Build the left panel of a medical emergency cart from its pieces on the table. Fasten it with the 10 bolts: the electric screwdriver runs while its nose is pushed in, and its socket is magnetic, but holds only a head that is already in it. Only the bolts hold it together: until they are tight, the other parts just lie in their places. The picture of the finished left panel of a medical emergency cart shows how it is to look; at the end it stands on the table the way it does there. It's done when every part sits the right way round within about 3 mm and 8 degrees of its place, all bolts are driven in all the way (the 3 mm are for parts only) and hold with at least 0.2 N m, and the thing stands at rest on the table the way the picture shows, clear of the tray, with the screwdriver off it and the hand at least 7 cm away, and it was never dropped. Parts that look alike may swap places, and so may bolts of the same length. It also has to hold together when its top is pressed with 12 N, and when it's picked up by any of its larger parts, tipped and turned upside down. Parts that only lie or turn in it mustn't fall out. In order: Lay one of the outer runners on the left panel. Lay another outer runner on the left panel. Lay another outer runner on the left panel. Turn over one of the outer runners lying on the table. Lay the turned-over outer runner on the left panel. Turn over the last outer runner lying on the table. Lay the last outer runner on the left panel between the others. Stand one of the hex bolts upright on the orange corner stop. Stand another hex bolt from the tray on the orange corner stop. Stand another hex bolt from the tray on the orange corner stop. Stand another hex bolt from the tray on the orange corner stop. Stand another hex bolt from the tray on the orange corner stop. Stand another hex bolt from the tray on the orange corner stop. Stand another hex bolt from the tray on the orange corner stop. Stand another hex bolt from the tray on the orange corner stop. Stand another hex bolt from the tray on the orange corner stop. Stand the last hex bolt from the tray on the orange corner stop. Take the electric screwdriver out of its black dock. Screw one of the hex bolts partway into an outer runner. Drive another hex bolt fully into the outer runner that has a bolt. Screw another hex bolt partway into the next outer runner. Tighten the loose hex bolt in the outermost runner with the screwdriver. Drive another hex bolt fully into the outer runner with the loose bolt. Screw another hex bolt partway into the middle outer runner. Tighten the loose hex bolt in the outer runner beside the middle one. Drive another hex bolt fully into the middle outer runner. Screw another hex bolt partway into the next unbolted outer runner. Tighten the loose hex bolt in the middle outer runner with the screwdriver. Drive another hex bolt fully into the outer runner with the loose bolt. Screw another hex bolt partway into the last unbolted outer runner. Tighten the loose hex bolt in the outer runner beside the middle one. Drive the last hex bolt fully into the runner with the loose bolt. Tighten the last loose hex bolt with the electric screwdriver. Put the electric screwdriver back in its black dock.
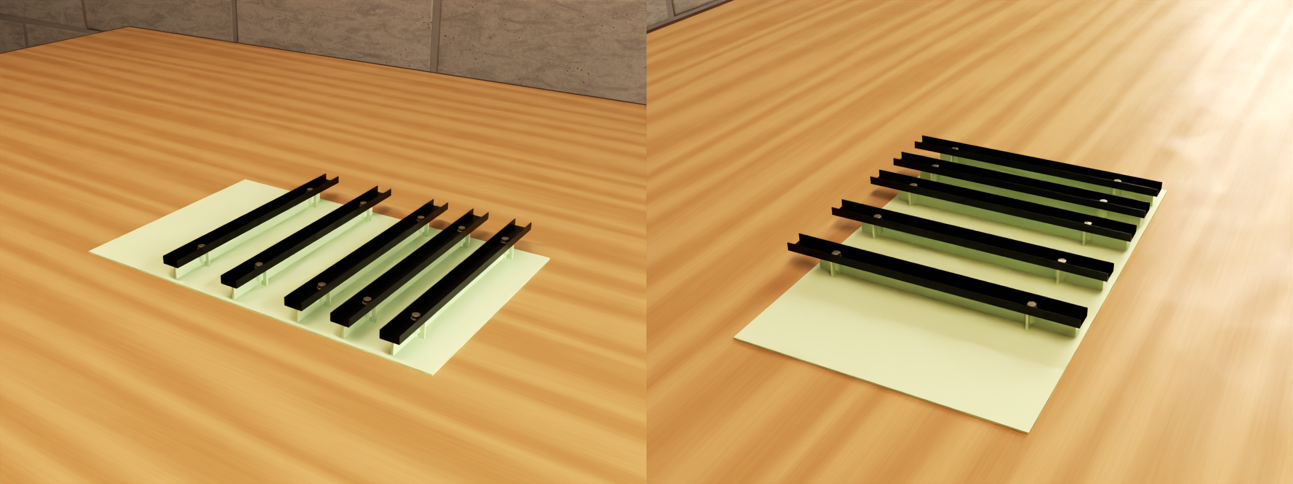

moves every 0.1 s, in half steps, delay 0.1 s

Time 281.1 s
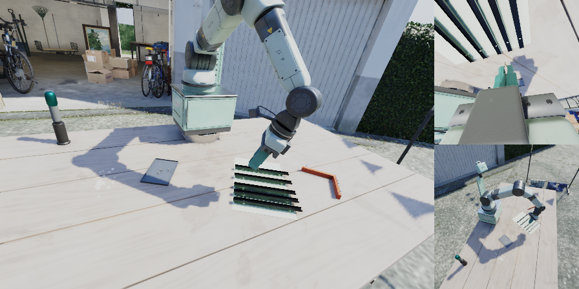C528 R537580371464593511480504402005e513469404

R587500501487436518500
R588496504484436519500
R589494506483440516500
R592498513483440516500
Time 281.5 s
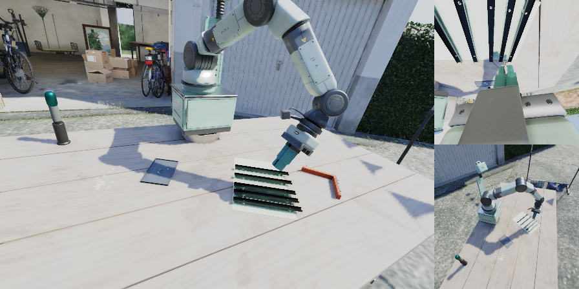C528 R557579371454586480529494405005e531472411

R596500519480440517500
R598502522478440518500
R596502523478442518500e561524557
R593504529476442517500
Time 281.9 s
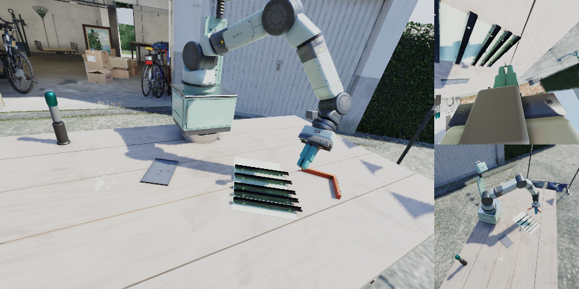C528 R578580375459575448569488429005e547476424

R589504536473442513500
R586506543471442513500
R586508547469440513500
R580510549467442513500
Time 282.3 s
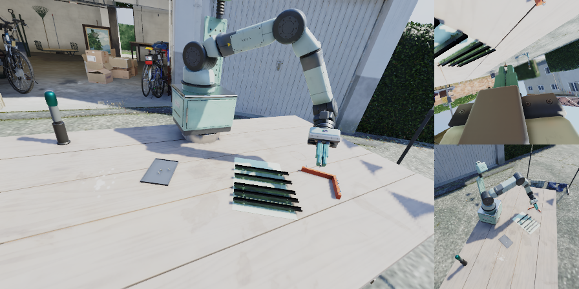C528 R600581384485555418596488474005e562483442

R585512554466442510500e539538569
R579516553464444509500
R575524555462442505500
R568528552462444504500
